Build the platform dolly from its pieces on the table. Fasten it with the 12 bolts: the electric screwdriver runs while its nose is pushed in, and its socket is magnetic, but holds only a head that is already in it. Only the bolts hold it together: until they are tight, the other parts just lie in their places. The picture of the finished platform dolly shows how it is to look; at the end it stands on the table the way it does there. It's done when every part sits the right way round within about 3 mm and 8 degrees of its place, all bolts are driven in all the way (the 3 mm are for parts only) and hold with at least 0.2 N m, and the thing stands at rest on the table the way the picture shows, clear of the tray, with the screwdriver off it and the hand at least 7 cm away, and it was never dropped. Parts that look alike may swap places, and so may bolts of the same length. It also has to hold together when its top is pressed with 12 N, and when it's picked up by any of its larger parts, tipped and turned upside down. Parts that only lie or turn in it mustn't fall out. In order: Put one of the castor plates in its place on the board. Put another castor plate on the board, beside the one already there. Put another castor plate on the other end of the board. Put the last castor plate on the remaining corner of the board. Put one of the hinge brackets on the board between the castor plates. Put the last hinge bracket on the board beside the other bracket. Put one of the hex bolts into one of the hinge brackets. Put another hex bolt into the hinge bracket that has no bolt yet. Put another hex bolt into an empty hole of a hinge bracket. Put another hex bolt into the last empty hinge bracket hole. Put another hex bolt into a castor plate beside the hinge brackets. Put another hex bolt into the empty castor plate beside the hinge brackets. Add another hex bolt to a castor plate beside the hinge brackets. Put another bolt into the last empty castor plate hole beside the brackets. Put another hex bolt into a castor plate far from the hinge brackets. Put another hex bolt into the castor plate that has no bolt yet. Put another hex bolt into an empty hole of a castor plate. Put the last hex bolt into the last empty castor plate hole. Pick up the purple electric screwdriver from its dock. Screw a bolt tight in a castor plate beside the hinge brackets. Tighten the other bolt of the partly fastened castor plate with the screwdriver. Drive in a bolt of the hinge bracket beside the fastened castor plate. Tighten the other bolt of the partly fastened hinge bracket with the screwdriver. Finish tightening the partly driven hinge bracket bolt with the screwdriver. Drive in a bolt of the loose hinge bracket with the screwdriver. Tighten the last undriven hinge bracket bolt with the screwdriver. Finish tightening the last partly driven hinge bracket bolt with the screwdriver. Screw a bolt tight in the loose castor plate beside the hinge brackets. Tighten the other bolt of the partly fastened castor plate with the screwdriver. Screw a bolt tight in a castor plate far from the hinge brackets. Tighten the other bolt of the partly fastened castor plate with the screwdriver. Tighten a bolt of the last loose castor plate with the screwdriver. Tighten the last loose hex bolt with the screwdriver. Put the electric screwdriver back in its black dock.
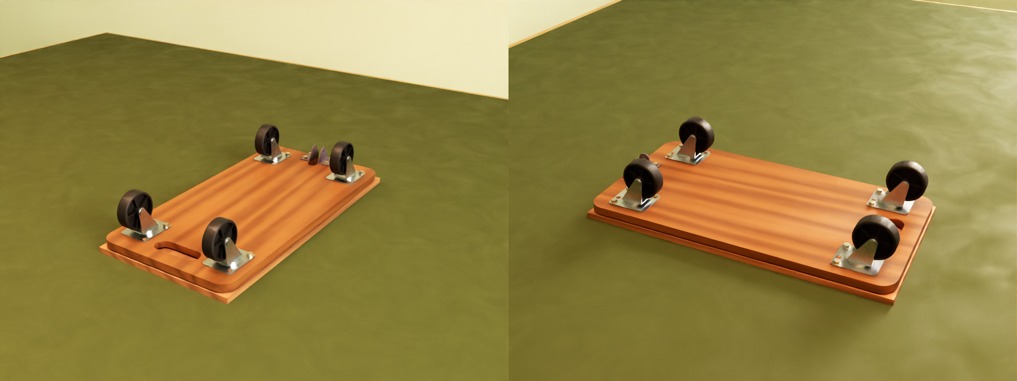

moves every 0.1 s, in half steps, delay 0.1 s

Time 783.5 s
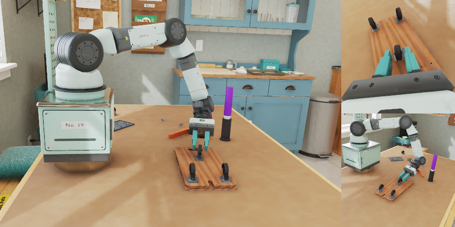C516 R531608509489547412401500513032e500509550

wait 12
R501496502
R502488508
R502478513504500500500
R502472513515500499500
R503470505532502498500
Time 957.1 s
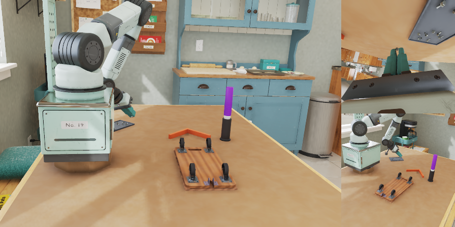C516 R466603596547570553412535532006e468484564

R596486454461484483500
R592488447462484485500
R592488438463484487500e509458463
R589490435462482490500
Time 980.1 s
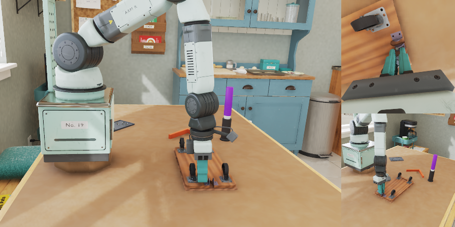C516 R529613460507600499496499400011e505475472

R509446533506496504500
R521446563510494506500
R529456584511492508500
R529466593511490510500
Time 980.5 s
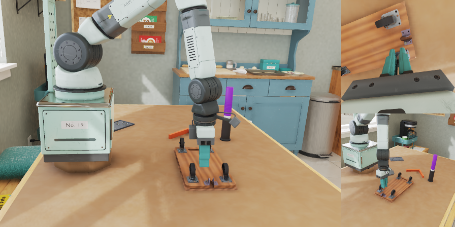C516 R532601472503600505500505400011e502468485

R523476604512488512500
R514484608512488512500
R506488610511490513500
R501490613510490515500
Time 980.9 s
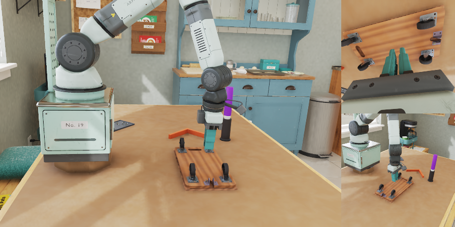C516 R536597492495599513507513401011e502468499

R498492607510490515500
R497494604508490516500
R490494605506488517500
R485494607505488515500e492518571
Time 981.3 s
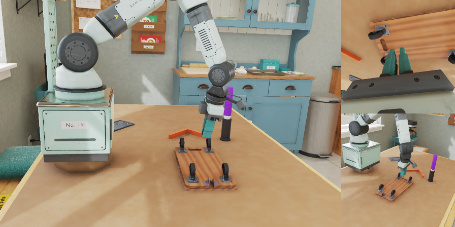C516 R535596515483597517512519403011e502470512

R479494608503490516500
R474496608502490517500
R466500605502488517500
R459502604502488517500
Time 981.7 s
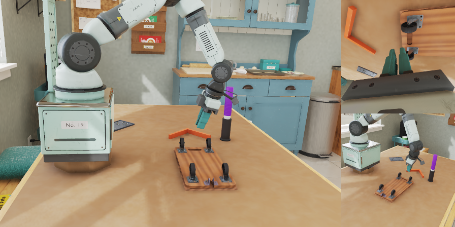C516 R529595540468593517519524405011e499475527

R456500599499490516500
R452496599497488517500
R450498590495488518500
R444500591495488518500
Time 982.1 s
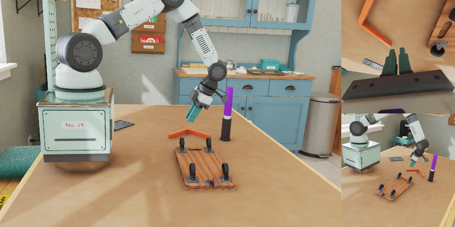C516 R519595561455589511524524406011e495480539

R439500580494490516500
R432500575492488515500
R425502576490488516500e462528560
R425504576489488514500
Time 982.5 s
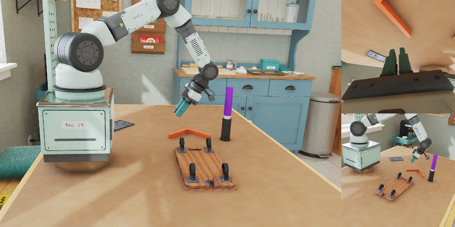C516 R507595576446584503528522407011e489485550

R422508573489488514500
R419508568489488514500
R417508562488488512500
R411508560487486511500
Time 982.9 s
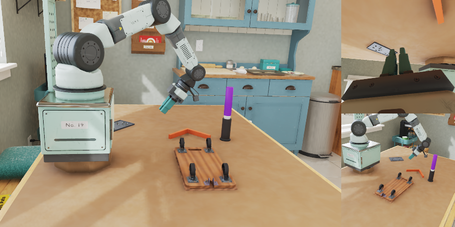C516 R490596591438578491535517408011e481493561

R410512557486486511500
R404516555486488511500
R406516550485488510500
R407516547484486508500e443554543
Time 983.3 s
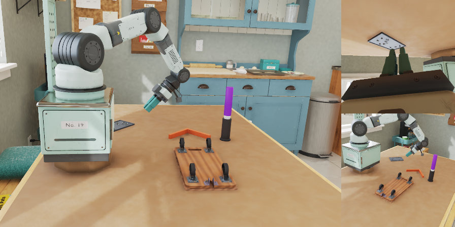C516 R470599603434571477542510410011e471502571

R407522538484486508500e436560542
R408528531486488507500
R425534523487490504500
R451534514490492503500
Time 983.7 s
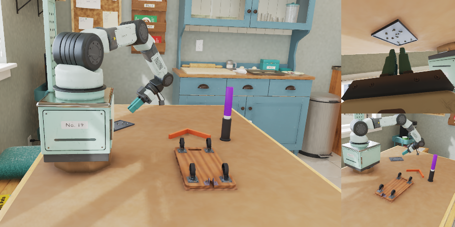C516 R451604611433564462551502414011e460515578

R475522508
R490508503
hold
hold
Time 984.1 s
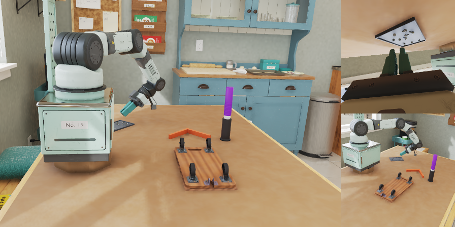C516 R446608612434562458553500415011e458520579

hold
hold
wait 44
R499498498499506494500
R496496495498518481500
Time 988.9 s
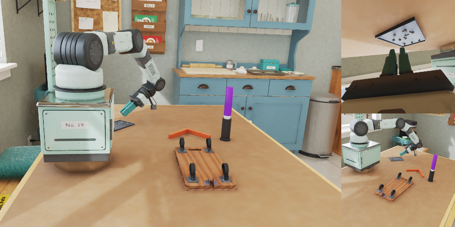C516 R446607612435565461550498413011e458518579

R490494494495532467500
R485494492494546454500
R484496490495556449500
R486496489498562450500
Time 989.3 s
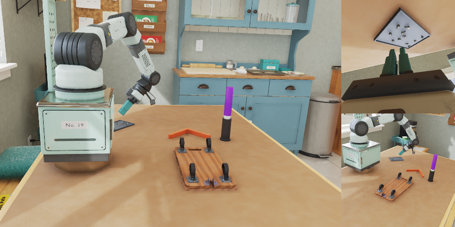C516 R443607610445580476520485403011e447498578

R486498489502568454500
R488500488508570461500
R488502488511570468500
R488502488514570473500
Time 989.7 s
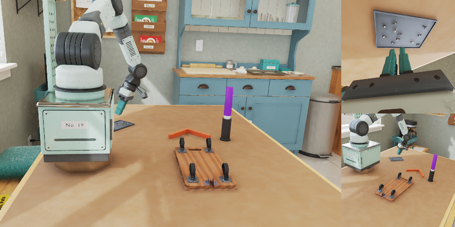C516 R440606608466594504466491406011e435481572

R490500489515562480500
R493498490514548487500
R495500494512538492500e513478485
R495500494511532495500
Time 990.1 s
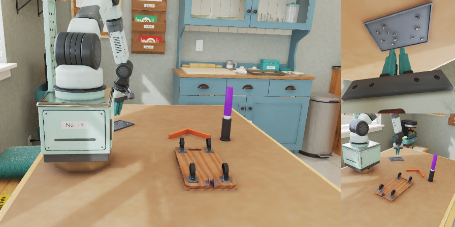C516 R438606606482595525431506428011e436474567

R494500492512534497500
R493498495514536498500
R491498495520540499500
R493498495524544499500
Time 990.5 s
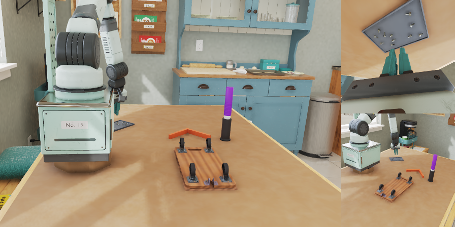C516 R436606604492591540414514451011e424474567

R495500494529550504500
R491502491536556509500e410542506
R491502491542560513500
R490502489546562518500
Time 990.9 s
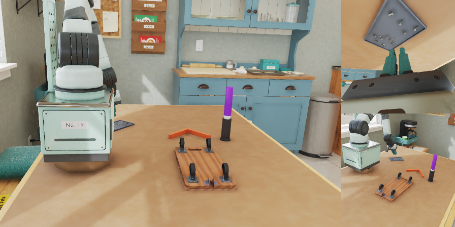C516 R435606602505580560402515487011e406482569

R492502488545554520500
R494506487540540518500e467566518
R497508493526524512500
R498506496512512506500
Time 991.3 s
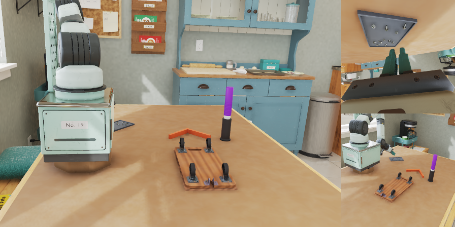C516 R433608600517562576402501521011e398495572

hold
hold
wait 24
R500508500
R500518500
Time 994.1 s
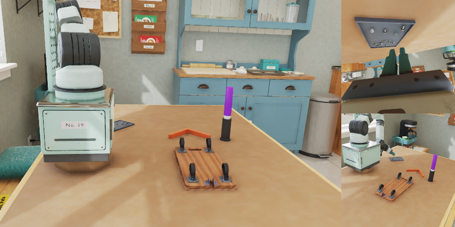C516 R433608600517562576402500521011e398496572

R500526500
R500528500
R500526500
R498518501
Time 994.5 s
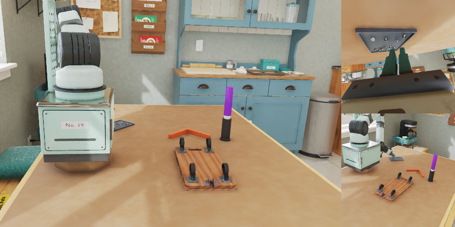C516 R433614600517562576402501522011e398502574

R498512501
R498508501
R500506500
R500504500
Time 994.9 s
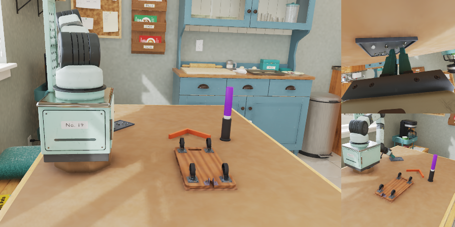C516 R433616600517562576402501522011e398504575

R500504500
hold
hold
R500500500500500500489
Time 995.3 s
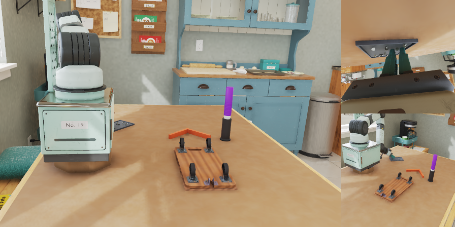C516 R433616600517562576402501522011e398504575

hold
hold
hold
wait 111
Re513500505
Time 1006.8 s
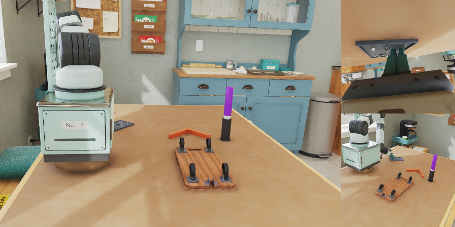C516 R433616600517562576402501521006e398504575

Re549492514
Re582488523
R500500500e597490522
Re600496519
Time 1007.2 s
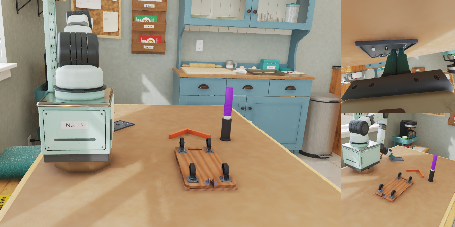C516 R433616600518562576402501522006e413502579

Re600500514
Re626506513
Re622512505
Re602518500
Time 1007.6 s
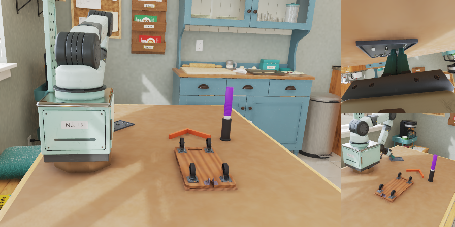C516 R433616600517562576402501522006e434503581

Re601522493
Re601528489
Re599534484
Re597540480
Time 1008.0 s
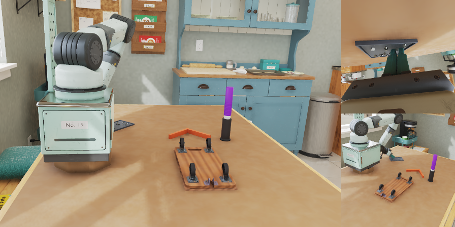C516 R433616600517562576402501522006e455508578

Re593544475
Re592552469
Re587556465
Re582560458
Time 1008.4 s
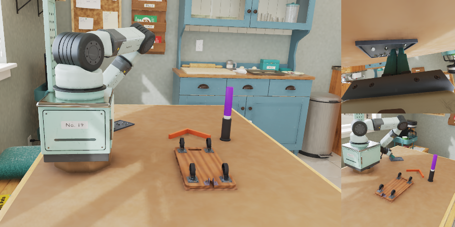C516 R433616600517562576402501521006e474519572

Re578564454
R500488500e554540465
R498470501
R501446502500500500500
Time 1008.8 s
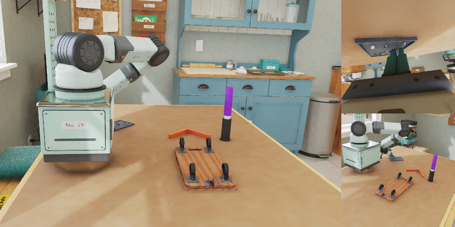C516 R433612600517562577402500521006e485525565

R508424503499502498500e510430489
R514412502498504496500
R520412499497506495500
R526416499497508493500e506414475
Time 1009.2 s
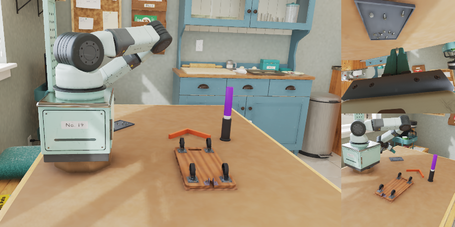C516 R435596600520562575403503524006e487508562

R528424498497508493500
R534428497494510492500
R539432499493512490500e501418460
R543432497493512490500
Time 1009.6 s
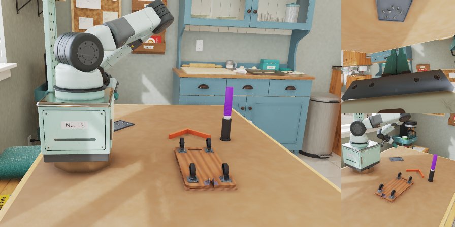C516 R444578600531564570406511531006e488490554

R548436494491512491500
R556432491490516489500e493414439
R561432488487518486500
R569432482484520485500e486420429
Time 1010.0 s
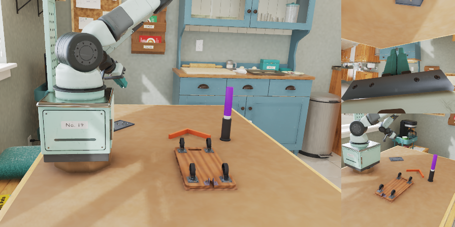C516 R454566598542566562410520539006e486472542

R580430477484522485500
R585434473483522488500
R590436470481524487500e477436420
R593440467478526491500
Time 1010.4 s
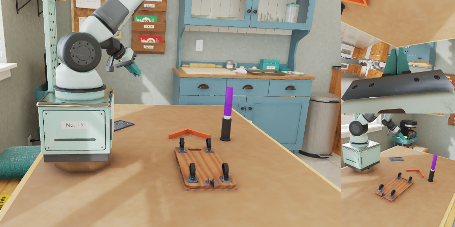C516 R471552593557568546420534549006e482457525

R592446460479526493500e481460434
R589456455479524493500
R591464449478524495500
R587470445477524498500e496486455
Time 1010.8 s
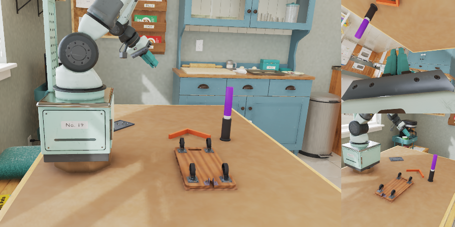C516 R491542583566571523431546556006e479449511

R581472439479524501500
R579474433479524503500
R580476431480524505500
R582480425481524507500e507500459
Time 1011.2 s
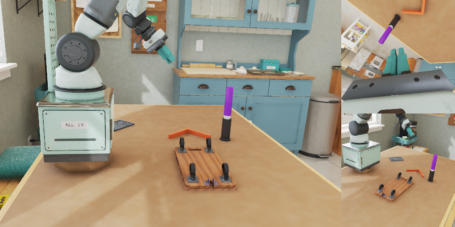C516 R511536567566575497441554560006e478447502

R580488422482524509500
R572496419484522512500
R568496412487522515500
R560500413490520516500
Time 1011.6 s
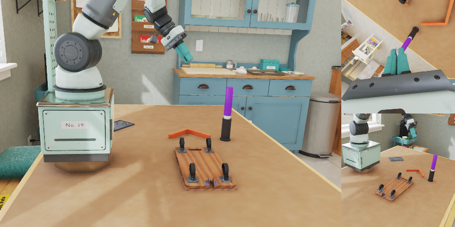C516 R524535552558579481445555563006e480448493

R559506410490522516500e519514456
R551514409493522517500
R542518407495520518500
R535522403498518519500
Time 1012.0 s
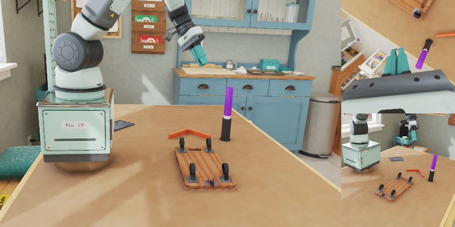C516 R535537533544584469449552568006e483450483

R535526401501518520500
R530530406503518521500e514524438
R526534406505518520500
R520540408509516518500
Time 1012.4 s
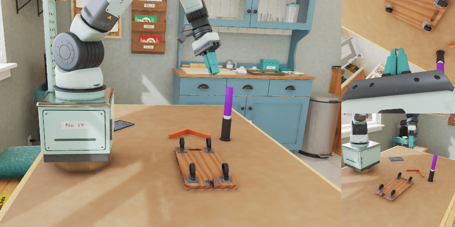C516 R542544512526590466451543576006e486455470

R515546411510516517500
R509552413512516516500
R506556420512514516500
R505562422513514514500
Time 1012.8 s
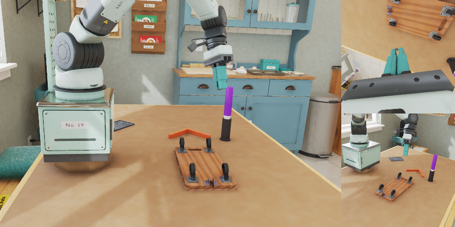C516 R544554493511595472455530584006e488462457

R505572422515514513500e509560422
R502576426516512510500
R499576429516510510500
R494578436517510507500
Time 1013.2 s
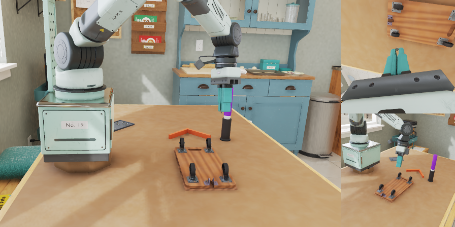C516 R545570477500598483461516591006e489474442

R490582443516510506500
R488588448513508505500
R487596455511508504500
R491600467510506502500
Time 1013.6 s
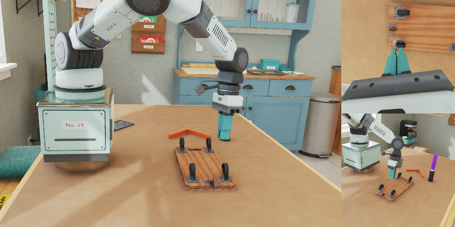C516 R543589466495600493467505594006e488487431

R497600479507504501500e513576472
R500588487505502502500
R500566491
R501540493502500499500
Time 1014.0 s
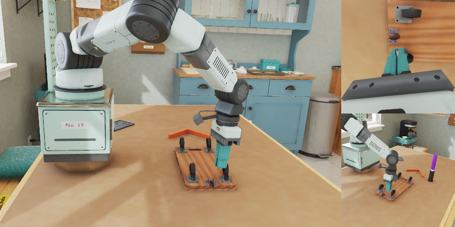C516 R542609462494600498469500595006e491500427

R501516497
hold
hold
hold
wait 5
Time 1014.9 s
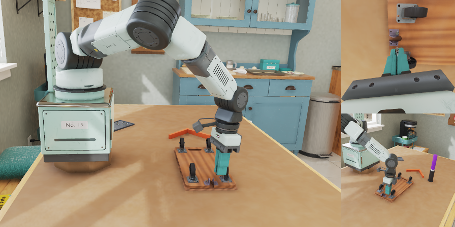C516 R542609462494600498469500595006e491502426

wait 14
R499502498
R496510497
R496516495
R496518497
R499514498
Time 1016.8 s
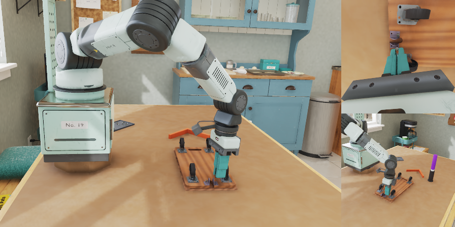C516 R542612461494600498469500595006e492503426

R498514501
R498512501
R499508498
R499504498
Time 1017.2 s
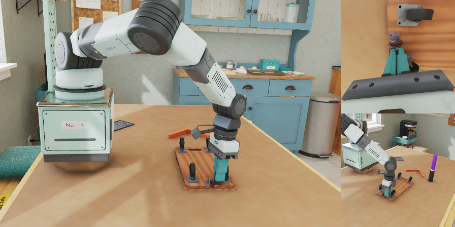C516 R541615461494600498469500595006e492505426

hold
R500502500
R501502502
R503502501
R500502500
